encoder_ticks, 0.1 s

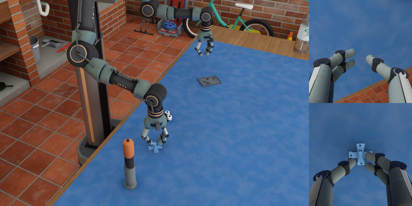R joints -4 36 79 37 -77 -34, 384 -477 40, 0 1 -100, 89 46 0, 18, tips 0 -18 146, 12 17 147, -12 16 147. L joints 11 3 83 2 -92 40, 487 259 80, 3 2 -100, -76 -65 -4, 21, tips 0 19 146, 12 -18 147, -12 -18 147. Torso joints 841. Base. Camera 594 -1334 924, -19 77 -61, 97 25 1
2007,2453,2944,2466,1170,1658,18,0,-18,146,12,17,147,-12,16,147,2175,2078,2992,2067,1000,2504,21,0,19,146,12,-18,147,-12,-18,147,841,0,0,2048

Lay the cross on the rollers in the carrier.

2010,2450,2938,2463,1172,1655,18,0,-18,146,12,17,147,-12,17,147,2175,2078,2992,2067,1000,2504,21,0,19,146,12,-17,147,-12,-17,147,841,0,0,2048
